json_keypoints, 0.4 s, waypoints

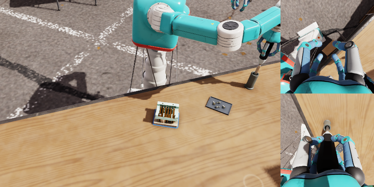R 545 -238 231, 0 0 -100, -48 -88 0, 27, tips 0 -21 123, 21 0 123, 0 20 122, -19 0 123. L 436 106 274, 2 2 -100, 95 32 2, 41, tips 0 27 123, 27 0 123, 0 -27 123, -28 0 123. Base. Camera 156 -1275 922, -14 68 -72, 98 21 1
{"right": {"points": [545.1, -238.5, 350.5, 556.4, -217.8, 230.6, 533.7, -258.9, 230.5], "thumb": [0.0, -20.6, 122.7], "index": [21.3, 0.0, 122.9], "middle": [0.0, 19.8, 122.3], "ring": [-19.1, 0.0, 122.7]}, "left": {"points": [434.1, 103.5, 394.0, 464.8, 115.6, 274.7, 407.2, 96.1, 273.4], "thumb": [0.0, 27.3, 123.2], "index": [26.8, 0.0, 123.3], "middle": [0.0, -26.9, 123.0], "ring": [-27.7, 0.0, 123.0]}, "base": [0.0, 0.0, 0.000]}

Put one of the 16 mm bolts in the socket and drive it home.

{"right": {"points": [544.0, -238.1, 385.2, 551.8, -223.8, 265.2, 536.1, -252.1, 265.2], "thumb": [0.0, 3.9, 108.1], "index": [-12.4, 0.0, 100.3], "middle": [0.0, -11.1, 100.9], "ring": [13.6, 0.0, 99.3]}, "left": {"points": [433.8, 103.7, 394.1, 464.7, 115.7, 274.7, 406.8, 96.2, 273.4], "thumb": [0.0, 27.6, 123.1], "index": [26.2, 0.0, 122.7], "middle": [0.0, -27.9, 122.4], "ring": [-28.2, 0.0, 123.2]}, "base": [-0.1, 0.0, 0.000]}
